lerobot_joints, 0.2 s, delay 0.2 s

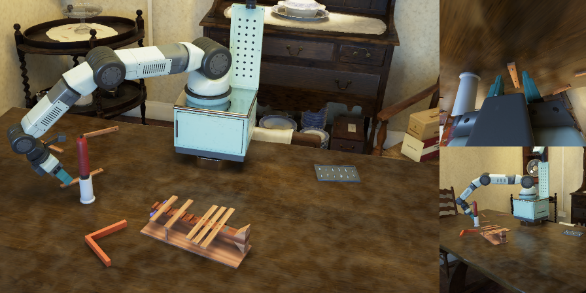R joints 44 78 -12 55 3 79 -17, 316 -437 40, -44 30 -85, -56 -83 0, 42. Camera 1684 339 1072, -84 -16 -51, -21 98 4
{"j1.pos": 43.6, "j2.pos": 78.2, "j3.pos": -11.7, "j4.pos": 55.1, "j5.pos": 3.5, "j6.pos": 78.5, "j7.pos": -16.9, "grip.pos": 44}

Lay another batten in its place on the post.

{"j1.pos": 43.9, "j2.pos": 80.0, "j3.pos": -11.6, "j4.pos": 52.6, "j5.pos": 3.5, "j6.pos": 79.6, "j7.pos": -16.8, "grip.pos": 44}
